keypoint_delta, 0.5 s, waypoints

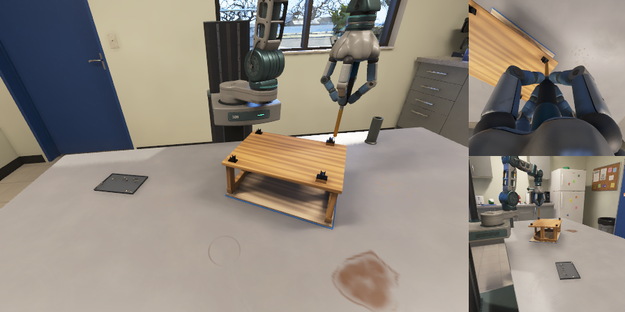R 296 166 584, 0 100 -1, 80 0 -59, 19, tips 0 -19 155, 19 0 155, 0 19 155, -19 0 155. Base. Camera 448, -2 51 86, 100 4 0

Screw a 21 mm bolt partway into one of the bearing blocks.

R500497500513500491488500509t500521487i468500478m500467477r533500477 B500500500
